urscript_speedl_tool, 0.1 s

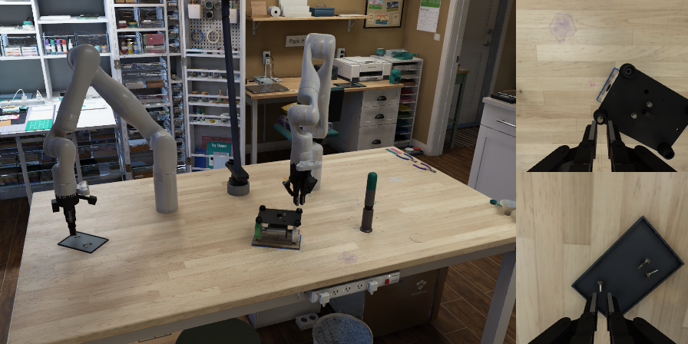R -660 845 1445, -1 100 0, 41 0 -91, 11. L 158 735 1486, 0 100 -1, -94 0 -35, 13. Camera 891, 0 39 92, 100 -1 0

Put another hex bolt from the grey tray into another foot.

speedl(in_tool([0.001, 0.010, 0.056, 0.00, 0.00, 0.00]), a=5) # right
rq_move(222) # right
speedl(in_tool([0.000, 0.000, 0.000, 0.00, 0.00, 0.00]), a=5) # left
rq_move(216) # left
